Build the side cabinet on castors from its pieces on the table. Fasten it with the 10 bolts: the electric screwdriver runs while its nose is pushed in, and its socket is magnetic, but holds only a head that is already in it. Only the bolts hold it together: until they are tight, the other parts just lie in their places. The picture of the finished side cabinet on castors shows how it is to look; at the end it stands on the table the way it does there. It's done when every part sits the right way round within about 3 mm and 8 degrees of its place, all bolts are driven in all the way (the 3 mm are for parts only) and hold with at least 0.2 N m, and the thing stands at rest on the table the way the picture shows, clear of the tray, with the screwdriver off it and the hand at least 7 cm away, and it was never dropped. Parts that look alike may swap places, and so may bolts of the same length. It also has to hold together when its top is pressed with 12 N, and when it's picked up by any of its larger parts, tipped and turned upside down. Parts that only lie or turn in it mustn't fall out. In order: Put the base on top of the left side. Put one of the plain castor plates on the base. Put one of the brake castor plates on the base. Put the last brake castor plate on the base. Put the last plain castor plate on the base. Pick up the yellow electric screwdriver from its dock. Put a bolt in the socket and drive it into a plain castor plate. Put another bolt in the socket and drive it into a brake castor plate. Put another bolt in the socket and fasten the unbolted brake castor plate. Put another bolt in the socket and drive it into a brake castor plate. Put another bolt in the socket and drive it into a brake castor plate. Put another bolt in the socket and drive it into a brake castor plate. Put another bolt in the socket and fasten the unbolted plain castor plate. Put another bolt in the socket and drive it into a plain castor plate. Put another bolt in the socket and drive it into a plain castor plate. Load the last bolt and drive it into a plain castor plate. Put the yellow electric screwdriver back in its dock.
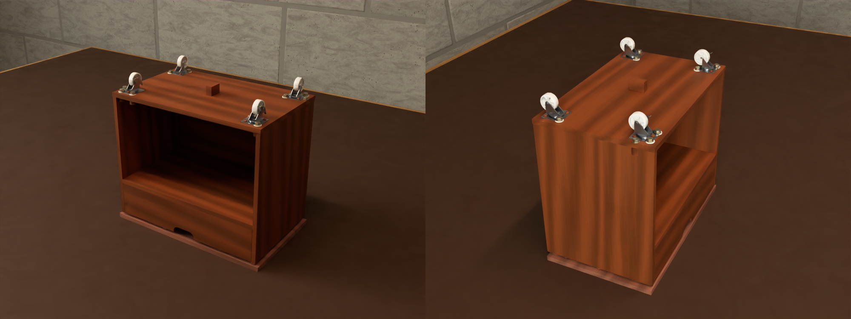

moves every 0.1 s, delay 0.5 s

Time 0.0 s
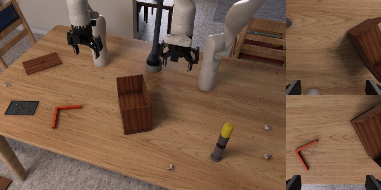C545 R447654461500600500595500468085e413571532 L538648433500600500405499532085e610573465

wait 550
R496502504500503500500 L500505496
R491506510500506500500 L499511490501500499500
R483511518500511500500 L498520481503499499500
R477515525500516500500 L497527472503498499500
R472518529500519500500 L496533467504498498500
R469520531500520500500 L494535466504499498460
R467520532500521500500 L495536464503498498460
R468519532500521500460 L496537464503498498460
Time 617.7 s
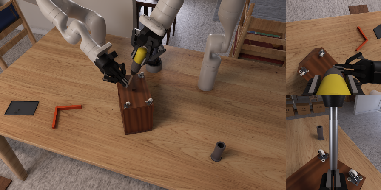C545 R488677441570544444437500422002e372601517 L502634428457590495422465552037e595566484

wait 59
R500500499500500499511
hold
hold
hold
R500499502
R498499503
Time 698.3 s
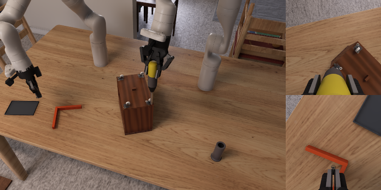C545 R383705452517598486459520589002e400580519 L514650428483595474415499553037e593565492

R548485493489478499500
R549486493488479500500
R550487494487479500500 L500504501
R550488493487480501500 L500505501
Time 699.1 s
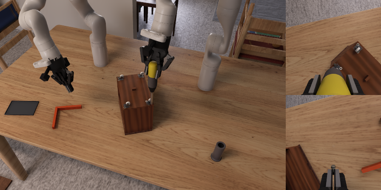C545 R427689446534590473414542531002e407573532 L514650427483595474415499552037e593565492

R550495492485481502500e492505493
R550496493484481503500
R550496494484481504500
R549498493484482504500
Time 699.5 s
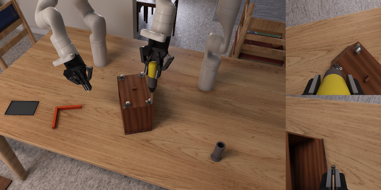C545 R449684443541585467409542495002e409572534 L514651428483595474415499553037e593565492

R549501492484483504500
R548505492483483504500
R547509493483483504500
R540512493485486504500
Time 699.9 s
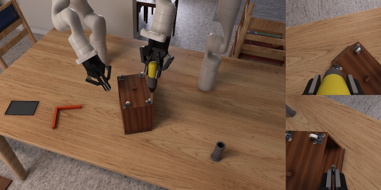C545 R470682440548579461414532460002e408573531 L514651428483595474415499553037e593565492

R530516494488490503500
R518516496492494502500
R508513498
R502508499
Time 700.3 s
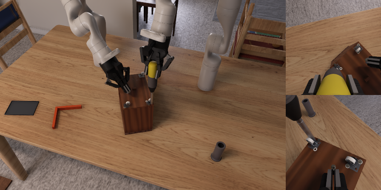C545 R491683437554572456427514433002e407576521 L514651428483595474415499553037e593565492

R500505499
hold
hold
hold
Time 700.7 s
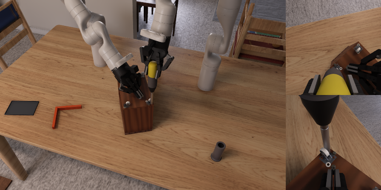C545 R503689435558567453437500422002e409582508 L514651428483595474415499553037e593565492

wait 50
L500502500
L500499500
L500496500
L500491500
L500482500501500500500
R499501500 L499478500501500501500
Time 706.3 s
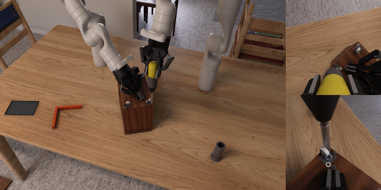C545 R503690435558567453437500422002e410583506 L514651428483595474415499553037e593565492

R499500500 L500489500
R497496500500500499500
R494489501498500498500
R490485504496499495500 L497493501502501502500
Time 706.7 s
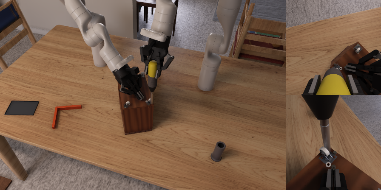C545 R503690435558567453437500422002e410583506 L514650427483595474415499553037e593565492

R484485508494499492500 L491482502505501506500
R477487510492500490500 L483476501508501511500
R473489513491500488500 L476478502512501514500
R474492512492500489500 L474484502512502514500
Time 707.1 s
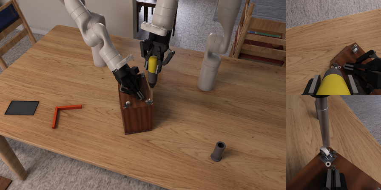C545 R503690435558567453437500423002e409583507 L514644427482595475415498553037e593565492

R480495509493500492500 L479491502509502511500
R489497506496500495505 L487497502506501507500
L495499500
hold
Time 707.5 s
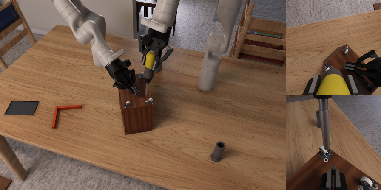C545 R496684438564557448437500422002e391589511 L510638428473595482417487554037e594565492

R500500500 L500499500500500501500
hold
hold
hold
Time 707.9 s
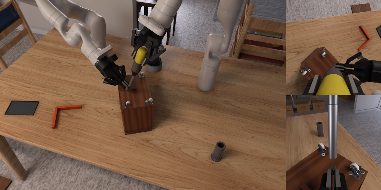C545 R487681442570544443437500422002e371604515 L502634429458591495421467552037e593566486

hold
hold
hold
hold
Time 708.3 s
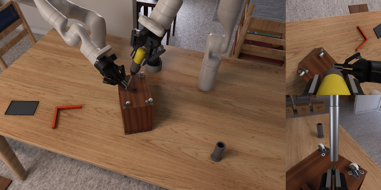C545 R487681443570543443437500422002e370604515 L501634429457590496422465552037e593566486

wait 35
R500499499
R500498499
R500497499
hold
R500497499
R501497499
R501496499
R501496500
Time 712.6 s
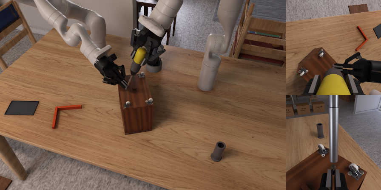C545 R487680442570543444437501422002e370604515 L501634429457590496422465552037e593566486

R501496499
R501496499
R502495499
R502494499
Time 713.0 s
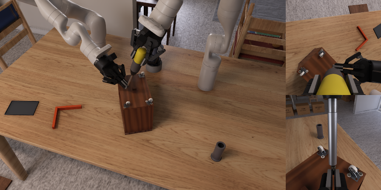C545 R487679442570543443437501422002e371603516 L501634429457590496422465552037e593566486

R501495498
R501494498
R501495498
hold
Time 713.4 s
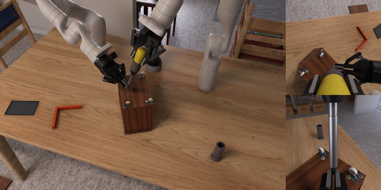C545 R488678442570544444437501422003e371602517 L501634429457590495422465552037e594566486

R501498499499499499514
R501498499499500499497
R500499500
R500503501500500500488
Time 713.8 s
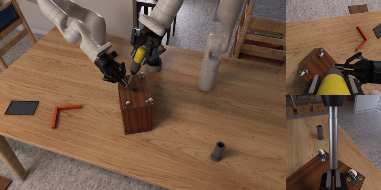C545 R488676441570544444437501422003e372600518 L502633428457590495422465552037e594566486

R498504501
hold
hold
R499503501
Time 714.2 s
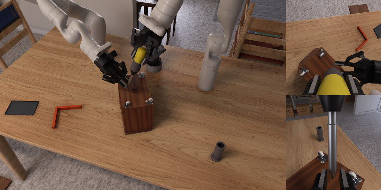C545 R488675441570543443437500422012e372601518 L501634429457590496422465552036e594566486

hold
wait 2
L500497500
hold
hold
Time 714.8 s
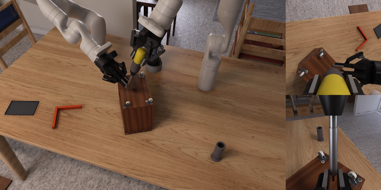C545 R488676441570543443437500422011e372601517 L501635429457590495422465552037e594566486

hold
hold
hold
hold
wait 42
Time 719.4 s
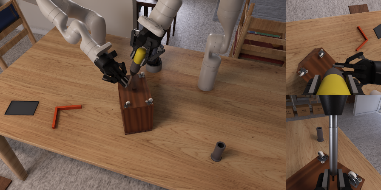C545 R488676441570542443437500422011e371601517 L501635429457590495422466552037e593566486

hold
hold
hold
R499504501501500500514 L501497500
R499504501501500500506
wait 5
R499500501
R496500503
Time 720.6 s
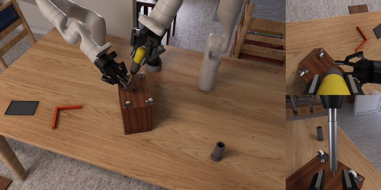C545 R488677441570543443437501422021e371602517 L501634429457590495422465552037e594566486

R491499508
R486498513500500501500
R481497515502500503500 L502500501499500498500
R479496516504499505500 L505501501497500496500
R477496515506499507500 L509503503493500492500
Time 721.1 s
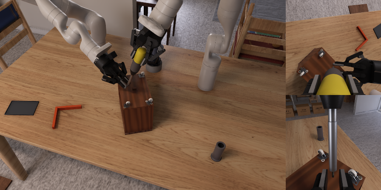C545 R487677442570543443437501422017e371602517 L501634429457590496422465552037e593566486

R477497514508500510500 L513505504489501488500
R476498512510500511500 L514507505488501486500
R476500512511500512500 L513510504489501487500
R474500511511500512500 L509513502492501491500
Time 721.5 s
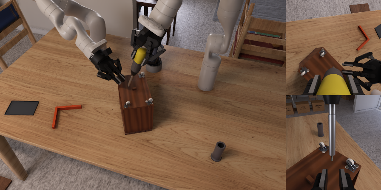C545 R480676447569546444437500422017e368600526 L502635429459591495421468553037e593566486

R473500512511499513500 L505513501496501495500
R470501510511500514500 L502510501499500498500
R469501510512500514500 L501506501
R466501511513500515500e536481501 L500502501
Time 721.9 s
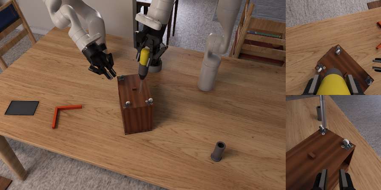C545 R470675453561562451437500422017e374589543 L507638430475595481418490557037e592565490

R464501511514500516500
R463500512515499517500
R459500512515500518500
R458501512515500519500
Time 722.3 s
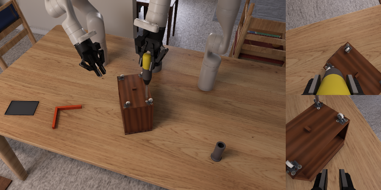C545 R458675458547579462437500422017e388578552 L509644431482595476418499557037e591565490

R460501511515500519500
R468500508513500516500
R479500505509500511500
R489500502504500506500
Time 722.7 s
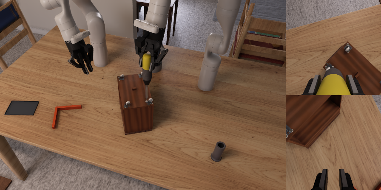C545 R442675463527594479437501422017e401572551 L509644431482595476418499557037e591565491

R496500500
hold
hold
hold
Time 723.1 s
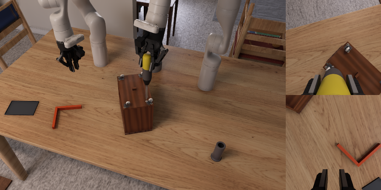C545 R427676467504600498437500422017e406571543 L509644431482595476418499557037e591565491

hold
hold
hold
hold
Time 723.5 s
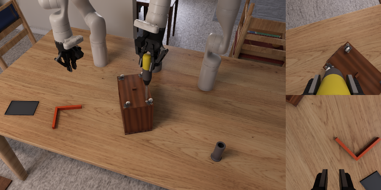C545 R425676467501600499437500422017e407571540 L509644431482595476418499557037e591565491

hold
hold
hold
hold
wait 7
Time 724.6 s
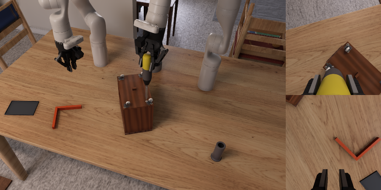C545 R425676467500600499437500422017e407571540 L509644431482595476418499557037e591565491

hold
hold
hold
hold
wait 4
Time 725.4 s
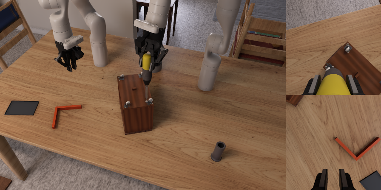C545 R425676467500600499437500422017e407571540 L509644431482595476418499557037e591565491

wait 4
L501500500
L501501500
L501503500
L501505500
L501506500
L501505500
L500503500
